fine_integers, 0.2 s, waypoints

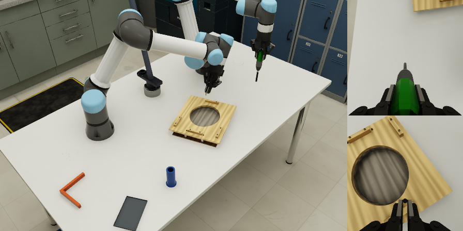R 337 122 137, 0 -46 -89, -99 15 -8, 6. L 459 395 277, -1 0 -100, -97 -25 1, 30. Camera 1286 -1001 1202, -56 51 -65, 69 72 -3
33730,12160,13655,17993,-21364,5164,612,45927,39542,27700,24849,-19150,-66,3020

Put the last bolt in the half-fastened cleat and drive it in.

33348,14318,12033,17972,-21235,5062,0,45940,39559,27784,24862,-19143,212,1839
